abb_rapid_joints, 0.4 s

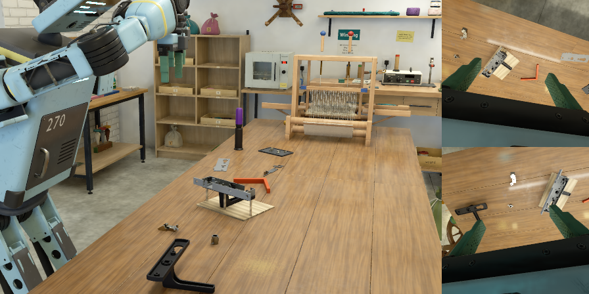R joints 127 0 -71 75 -76 112 -100, 429 48 479, 0 0 -100, 0 100 0, 110. L joints 10 125 36 112 -48 97 -141, 345 344 494, 0 0 -100, 0 100 0, 110. Torso joints 468. Base. Camera 913 -1345 637, -23 94 -24, 97 24 1
T_ROB_R: MoveAbsJ [127.1,0.2,-71.2,74.6,-75.9,112.3,-99.7], vmax, fine, tool0;
T_ROB_R: g_MoveTo 110.0;
T_ROB_L: MoveAbsJ [10.0,125.1,35.8,112.2,-48.4,96.6,-141.4], vmax, fine, tool0;
T_ROB_L: g_MoveTo 110.0;
Set_torso [468.3];
Set_base [0.0,0.0,0.0];

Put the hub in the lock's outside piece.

T_ROB_R: MoveAbsJ [127.2,-0.3,-71.3,74.0,-76.0,112.3,-99.8], vmax, fine, tool0;
T_ROB_L: MoveAbsJ [10.1,124.7,35.6,112.1,-48.7,96.8,-141.7], vmax, fine, tool0;
Set_base [1.0,11.0,0.0];
